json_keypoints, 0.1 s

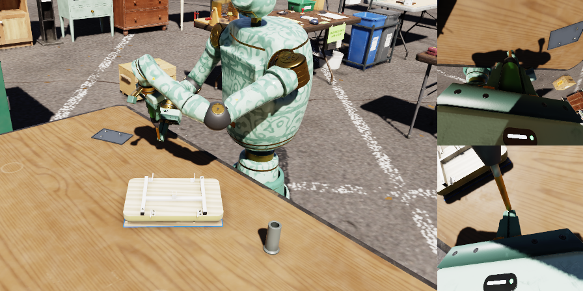R 432 -63 81, 47 57 -67, 76 -65 -1, 2. L 475 -14 212, -24 -29 -93, 26 -94 22, 33. Base. Camera 963 1350 849, -43 -77 -47, -89 46 6
{"right": {"points": [374.7, -131.7, 161.1, 423.3, -56.1, 80.9, 439.9, -70.1, 80.6]}, "left": {"points": [503.6, 20.5, 323.5, 481.7, -38.9, 218.2, 467.8, 11.2, 206.3]}, "base": [0.0, 0.0, 0.000]}

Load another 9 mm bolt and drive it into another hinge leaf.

{"right": {"points": [374.6, -131.8, 161.8, 424.0, -56.5, 81.9, 439.3, -69.5, 81.7]}, "left": {"points": [503.7, 20.3, 322.9, 480.6, -34.4, 216.4, 467.7, 6.0, 207.2]}, "base": [-0.1, -0.2, 0.000]}
